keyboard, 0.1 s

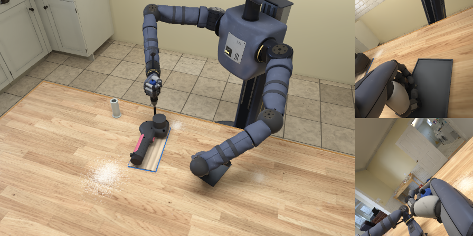R -61 740 914, 68 -3 -74, -74 -8 -67, 0, tips 37 65 102, 20 37 70, 5 36 70, -9 32 68, -21 29 65. L 135 1017 713, 19 98 7, 1 7 -100, 5, tips 17 -33 105, 18 -61 107, 6 -43 74, -10 -40 66, -21 -39 59. Base. Camera 1016, 0 70 71, 100 0 0

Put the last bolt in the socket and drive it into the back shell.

R> a1 f1 ring 2 0 0 L> z5 thumb 1 0 -1
